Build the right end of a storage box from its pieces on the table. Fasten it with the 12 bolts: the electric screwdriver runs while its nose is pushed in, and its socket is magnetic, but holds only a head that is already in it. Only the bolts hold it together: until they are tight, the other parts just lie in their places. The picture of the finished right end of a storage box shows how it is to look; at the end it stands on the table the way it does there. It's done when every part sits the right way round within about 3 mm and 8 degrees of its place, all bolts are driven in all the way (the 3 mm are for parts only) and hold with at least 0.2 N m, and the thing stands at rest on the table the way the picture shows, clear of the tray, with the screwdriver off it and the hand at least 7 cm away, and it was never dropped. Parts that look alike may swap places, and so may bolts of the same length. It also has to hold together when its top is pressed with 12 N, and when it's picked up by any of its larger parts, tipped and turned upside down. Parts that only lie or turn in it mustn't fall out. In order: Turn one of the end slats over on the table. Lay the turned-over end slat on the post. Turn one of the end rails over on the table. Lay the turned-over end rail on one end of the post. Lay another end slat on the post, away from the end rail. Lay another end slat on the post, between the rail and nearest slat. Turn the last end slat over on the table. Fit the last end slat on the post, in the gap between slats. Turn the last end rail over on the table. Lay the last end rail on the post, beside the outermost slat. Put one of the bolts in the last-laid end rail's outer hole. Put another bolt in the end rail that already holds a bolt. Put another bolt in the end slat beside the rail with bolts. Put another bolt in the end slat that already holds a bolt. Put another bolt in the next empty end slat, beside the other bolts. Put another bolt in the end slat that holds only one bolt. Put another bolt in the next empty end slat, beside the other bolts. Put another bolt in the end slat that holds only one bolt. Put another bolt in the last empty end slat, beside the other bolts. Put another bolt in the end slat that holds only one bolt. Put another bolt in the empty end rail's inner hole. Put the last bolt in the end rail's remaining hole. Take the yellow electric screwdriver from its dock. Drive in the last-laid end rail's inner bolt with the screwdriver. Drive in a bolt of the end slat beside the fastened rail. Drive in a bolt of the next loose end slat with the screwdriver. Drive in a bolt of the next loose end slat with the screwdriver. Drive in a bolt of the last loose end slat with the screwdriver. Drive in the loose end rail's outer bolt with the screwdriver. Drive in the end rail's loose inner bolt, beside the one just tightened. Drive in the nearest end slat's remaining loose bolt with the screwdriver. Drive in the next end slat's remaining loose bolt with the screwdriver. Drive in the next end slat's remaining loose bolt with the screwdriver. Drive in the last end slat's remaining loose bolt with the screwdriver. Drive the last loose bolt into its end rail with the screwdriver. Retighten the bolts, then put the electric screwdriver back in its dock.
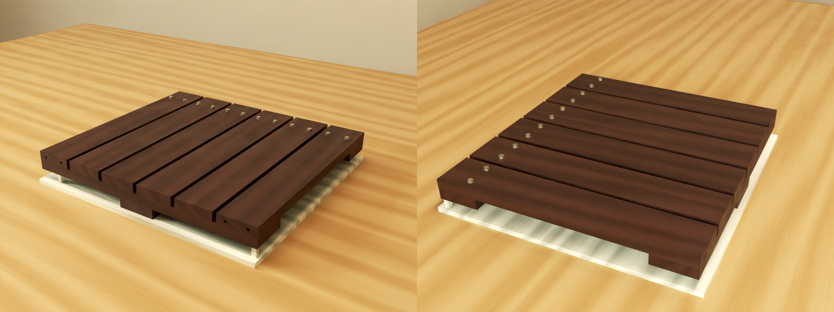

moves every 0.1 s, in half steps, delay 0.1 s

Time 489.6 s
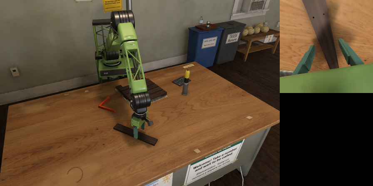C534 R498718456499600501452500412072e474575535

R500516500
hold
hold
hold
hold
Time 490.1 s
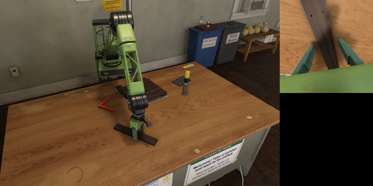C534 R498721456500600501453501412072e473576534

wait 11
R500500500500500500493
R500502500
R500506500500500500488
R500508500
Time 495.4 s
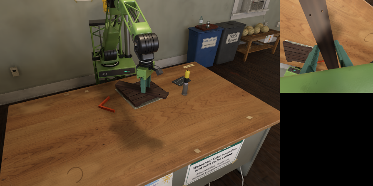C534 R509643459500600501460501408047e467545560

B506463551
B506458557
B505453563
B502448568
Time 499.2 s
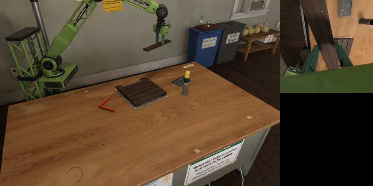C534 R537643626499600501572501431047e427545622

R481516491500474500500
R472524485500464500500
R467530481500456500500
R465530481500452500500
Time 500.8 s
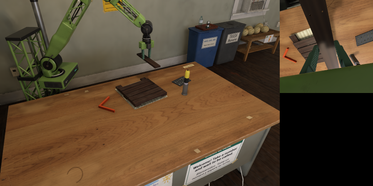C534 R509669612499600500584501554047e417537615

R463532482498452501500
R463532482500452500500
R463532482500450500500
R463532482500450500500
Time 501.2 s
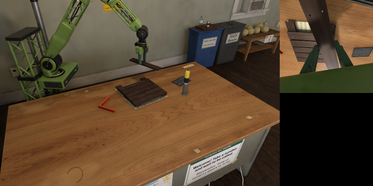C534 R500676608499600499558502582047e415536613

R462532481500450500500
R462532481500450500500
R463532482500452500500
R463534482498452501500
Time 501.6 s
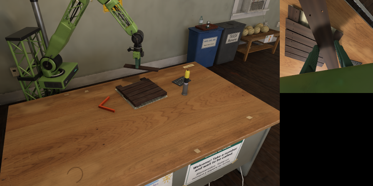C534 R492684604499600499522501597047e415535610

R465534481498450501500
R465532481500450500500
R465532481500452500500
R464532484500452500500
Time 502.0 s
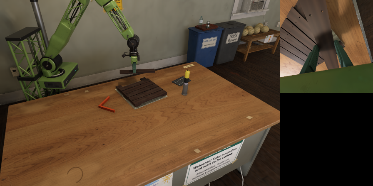C534 R484691600500600498484502599047e415536608

R467538484500452500500
R470550485500458500500
R476556487500470500500
R485550493500486500500
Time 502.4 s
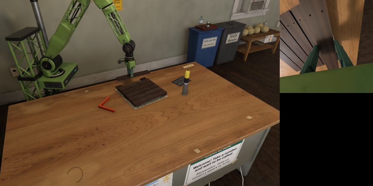C534 R477700596501600498451502587047e418538605

R495534496500496500500
R499518498
hold
hold
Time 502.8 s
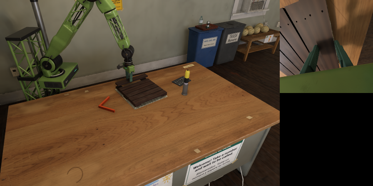C534 R475709595500600498445502584047e423542603

hold
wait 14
R500502503
R500516503
R500526503
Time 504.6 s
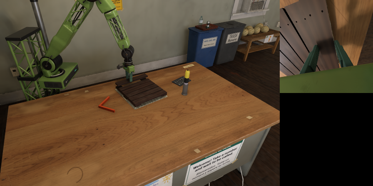C534 R475709595501600498445502584047e423542603

R501526502501500502500
R498518501
hold
hold
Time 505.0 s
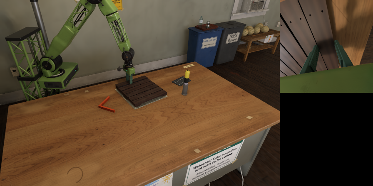C534 R475714596500600499445501584047e427546603

hold
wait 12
R500500500
R500502500
hold
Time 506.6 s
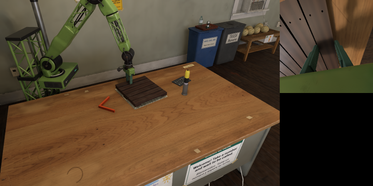C534 R475714596500600499445501584047e427546603

hold
R500500500500500500514
R500500500500500500505
R500500500
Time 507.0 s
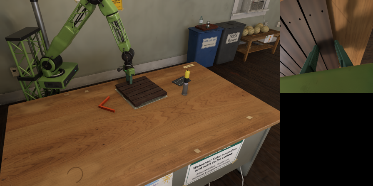C534 R475714596500600499445501584048e427546603

hold
R500496500500500500505
R500482500
R500468500500500500508
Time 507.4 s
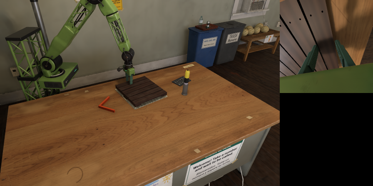C534 R475714596500600499445501584057e427546603

R501466502
R500476503
R498488501
hold
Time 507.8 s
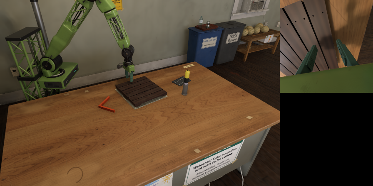C534 R475707596500600499445501584060e422542604

hold
hold
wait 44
R500500500500500500505
R512500504498494501500
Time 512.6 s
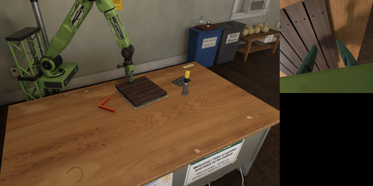C534 R475707596500600499445501584060e422542604

R530500511495486506500
R550502519491474511500
R567504526488464514506
R578506528484458516500
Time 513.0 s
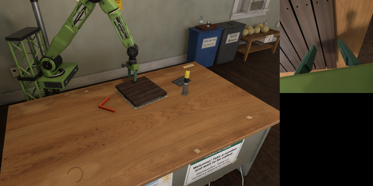C534 R483707599494600494433501575069e426544607

R587504526483454514505
R590502527482454513500
R591502529478454511504
R594504529477454509500
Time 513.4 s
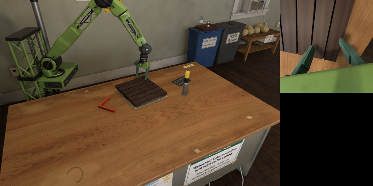C534 R502708605488597478412501548080e437554617

R593504527476454507505
R595504526476454505500
R595502531477454502505
R597502530476454500500
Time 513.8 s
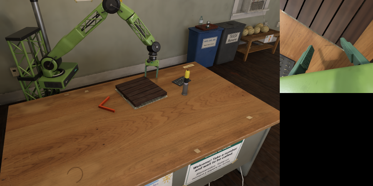C534 R523709611495591458401501514089e447566629

R598500528476452500505
R601498529476452497500
R602498530475452493505
R602498533477452492500
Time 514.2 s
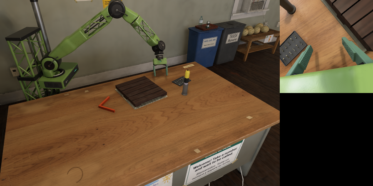C534 R545708618512581443402500478098e454576639

R602500533478454489504
R596500532479456488500
R590502534482458488500
R571500528487464489500
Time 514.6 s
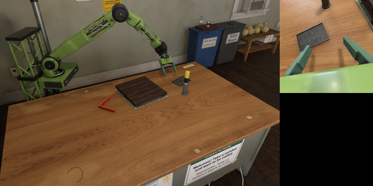C534 R567708625537570439415500447102e458585646

R551500520490474490500
R530500511495484493500
R511504505498494497500
hold
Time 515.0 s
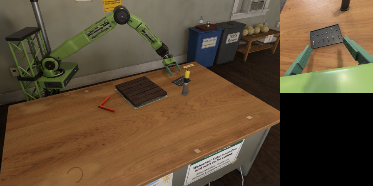C534 R577708629551564442425500434102e461590648

hold
hold
hold
R500500500
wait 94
R502500499500500500486
R511500485495502496500
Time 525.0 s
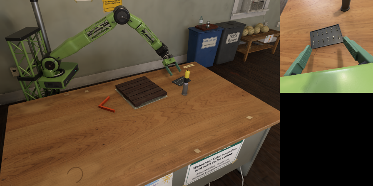C534 R577708629551564442425500434102e461590648

R524502468490504493463
R537504449484506487500
R547500435477508482460
R547510435476508480500
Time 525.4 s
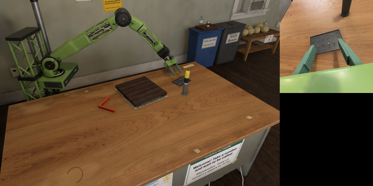C534 R582708623553557436423500436062e464595647

R542524446478506483500
R525530470485504489500
R507532493
R497518502
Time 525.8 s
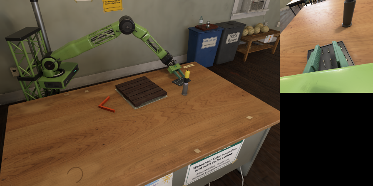C534 R590713611555541427420500440037e471609644

hold
hold
hold
hold
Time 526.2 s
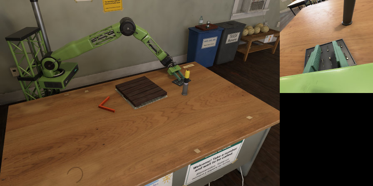C534 R590715612555540426420500440037e472611644

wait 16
R500502500500500500493
R502504499
R505508497499498498492
R505508494
R504508495500500500494
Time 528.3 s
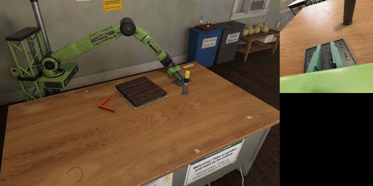C534 R590716611556539427420500440022e472612644

R504506495
R504508495500498500497
R504510495
R503510498
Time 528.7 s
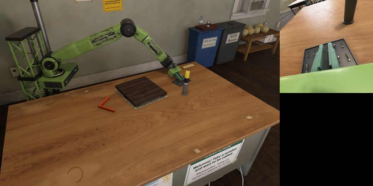C534 R591718610556539427421500439013e473613643

R502512499
R500510500
R498508501
R498508501
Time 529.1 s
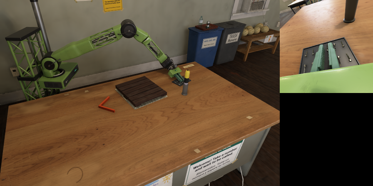C534 R591720610556539427421500439013e474615643

R500508500
R502508499
R500500500
hold
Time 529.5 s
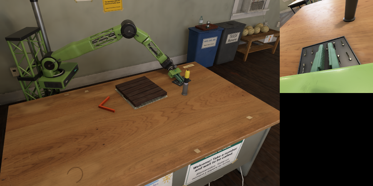C534 R591721610556539427421500439013e474616643

hold
R502500499
hold
hold
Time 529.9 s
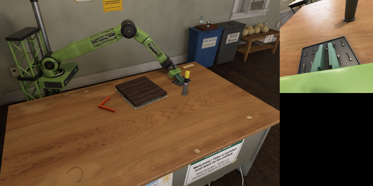C534 R591721610556539427421500439013e474616643

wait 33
R500500500500500500487
R500502500
hold
hold
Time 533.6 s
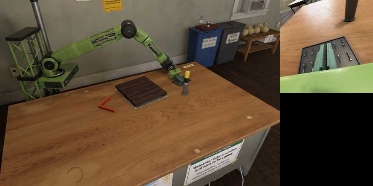C534 R591721610556539427421500439006e474616643

R500490500
R502468499
R484450494504502502500
R455446488511502509500
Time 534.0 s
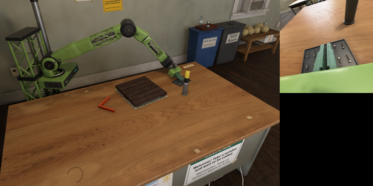C534 R591716610556539427421500439006e473614643

R427454483519504513500
R405476479524508517500
R395494479527508520500
R393498480528508519500
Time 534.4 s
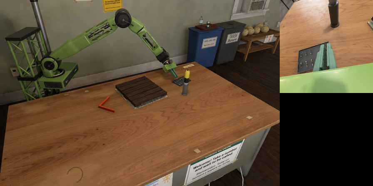C534 R574709606549555432419501442006e465594639

R391496481528508519500
R392498483529508521500
R391498484531508520500
R392498483530508518500
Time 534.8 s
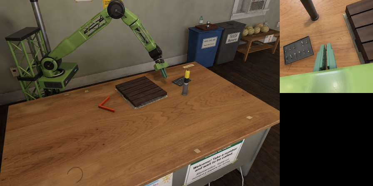C534 R550708602537574443416501446006e454576632

R393494480530508518500
R394494482530508518500
R391496481530508518500
R391498484530508518500
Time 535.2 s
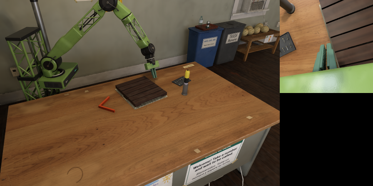C534 R527707598525588459413502452006e443561623

R389498485532508517500
R390498487532508517500
R395496486530508515500
R399496486529508514500
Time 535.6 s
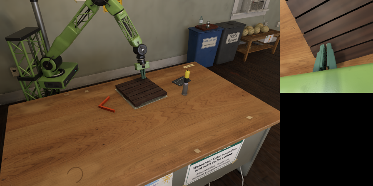C534 R503706594512597479410502457006e433550613

R401492484529506514500
R401490484531506512500
R399488486531506512500
R399490486531506512500
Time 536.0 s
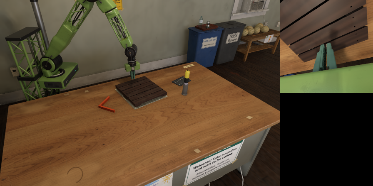C534 R481705591503600500407503463006e423542602

R400494487531508512500
R408502487530508511500
R426512489524504510500
R457526491515502507500
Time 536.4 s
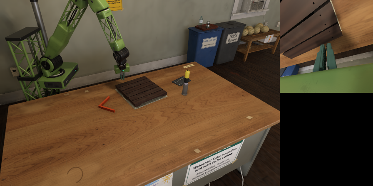C534 R460704588496598521405503468006e415538590

R483532497
R497520500
hold
hold
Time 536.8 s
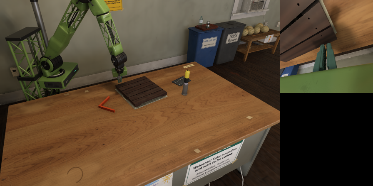C534 R457709588494597525405502469006e418541585

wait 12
R500502500
R502506499
R500508497
R500508497
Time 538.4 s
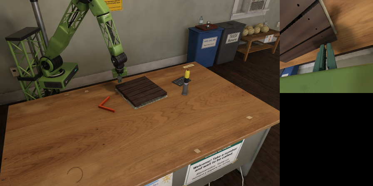C534 R457710587494597525405502469006e418542585

R502508499
R503508500
R503506500
hold
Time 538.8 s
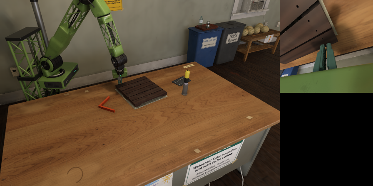C534 R457711587494597525405502469006e420543584

R500504500
R498504501
R498506501
hold
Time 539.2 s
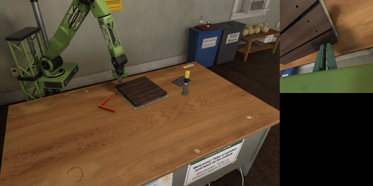C534 R457712587494597525405502469006e420544584

R500500500
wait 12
R500502500
R500504500
hold
R500500500
R500500500500500500500
hold
hold
hold
hold
hold
hold
hold
hold
hold
hold
R500498500
hold
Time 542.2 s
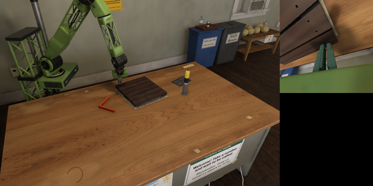C534 R457712587494597525405502469006e420544584

R500498500
R498498501
hold
R500502500
